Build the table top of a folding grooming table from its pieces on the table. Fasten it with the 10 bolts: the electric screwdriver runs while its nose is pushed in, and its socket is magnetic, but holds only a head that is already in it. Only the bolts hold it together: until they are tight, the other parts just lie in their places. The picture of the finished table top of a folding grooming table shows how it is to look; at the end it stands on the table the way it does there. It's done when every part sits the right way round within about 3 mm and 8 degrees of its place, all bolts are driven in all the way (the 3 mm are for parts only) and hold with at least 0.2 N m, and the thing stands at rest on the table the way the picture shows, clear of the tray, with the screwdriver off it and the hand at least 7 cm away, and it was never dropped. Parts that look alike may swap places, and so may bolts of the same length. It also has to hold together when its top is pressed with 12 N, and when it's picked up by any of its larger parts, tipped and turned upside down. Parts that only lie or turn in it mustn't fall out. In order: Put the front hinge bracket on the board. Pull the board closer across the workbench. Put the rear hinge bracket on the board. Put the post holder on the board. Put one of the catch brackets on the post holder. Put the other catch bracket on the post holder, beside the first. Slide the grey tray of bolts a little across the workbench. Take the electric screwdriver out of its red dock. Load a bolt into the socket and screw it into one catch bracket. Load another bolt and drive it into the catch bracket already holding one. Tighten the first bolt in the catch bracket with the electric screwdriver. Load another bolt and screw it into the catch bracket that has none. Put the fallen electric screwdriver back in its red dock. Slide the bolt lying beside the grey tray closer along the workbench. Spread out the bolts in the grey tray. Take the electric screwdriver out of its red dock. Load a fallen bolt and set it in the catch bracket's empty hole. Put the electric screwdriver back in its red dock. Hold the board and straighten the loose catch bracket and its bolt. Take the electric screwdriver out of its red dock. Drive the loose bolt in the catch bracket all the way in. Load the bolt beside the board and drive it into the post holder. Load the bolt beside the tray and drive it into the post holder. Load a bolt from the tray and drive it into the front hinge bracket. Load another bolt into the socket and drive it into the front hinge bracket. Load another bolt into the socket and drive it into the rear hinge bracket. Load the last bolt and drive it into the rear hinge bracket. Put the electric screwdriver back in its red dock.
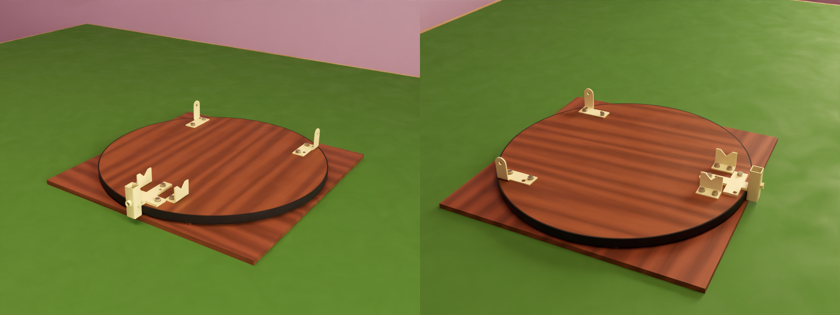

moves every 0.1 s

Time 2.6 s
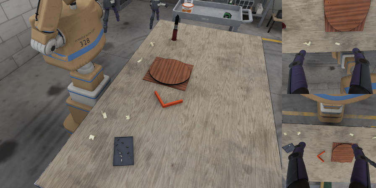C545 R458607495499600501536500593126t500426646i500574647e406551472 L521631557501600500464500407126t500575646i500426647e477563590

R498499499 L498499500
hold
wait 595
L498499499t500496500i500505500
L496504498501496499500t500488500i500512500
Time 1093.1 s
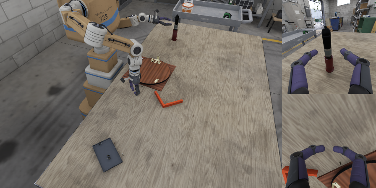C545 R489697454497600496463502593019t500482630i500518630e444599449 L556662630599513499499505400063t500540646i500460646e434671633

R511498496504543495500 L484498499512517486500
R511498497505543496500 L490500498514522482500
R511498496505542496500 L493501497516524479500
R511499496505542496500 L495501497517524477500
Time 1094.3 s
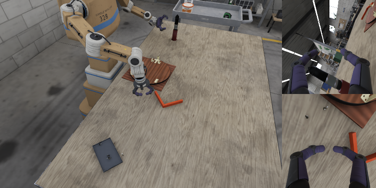C545 R504697448518597515598482496019t500482630i500518630e442611449 L549662623535469412487592463063t500540646i500460646e465651686

R510499495510541501500 L498497495519516469500
R510499495511540501500 L497496495519516469500
R510499495511540501500 L497496495519516469500
R509499496511537501500 L497496494519515470500
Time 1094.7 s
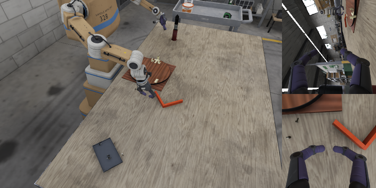C545 R509698446526595518578491438019t500482630i500518630e443614451 L547662620502487401525596488063t500540646i500460646e486636689

R507499497510533501500 L496495494520515470500
R504499498507523501500 L495496494520514472500
R502499499505515500500 L494496494520514473500
R501498500503509500500 L494496493521513474500
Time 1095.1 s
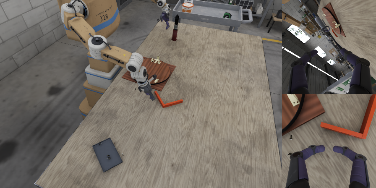C545 R512698445530593519554500416019t500482630i500518630e444617452 L545662617483520403563578505063t500540646i500460646e498617689

L494496493521513474500
R498499500 L494495492522513475500
L494495491525513474500
L493495491527512475500
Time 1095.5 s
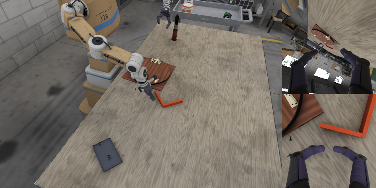C545 R512698445530593519552500415019t500482630i500518630e444617452 L543662615481553417586550512063t500540646i500460646e502600689

L492495490527511477500
R498498501 L492495489529511478500
L492496488530509480500
L492496488529506482500
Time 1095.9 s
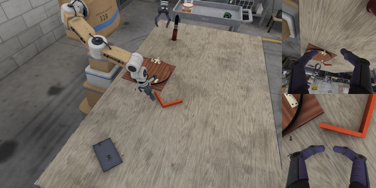C545 R512698445530593519553500415019t500482630i500518630e444617452 L540662612493586450598515512063t500540646i500460646e505589684

L492496488528503485500
L494497490524502489500
L496497492518501492500
L497498496510500495500
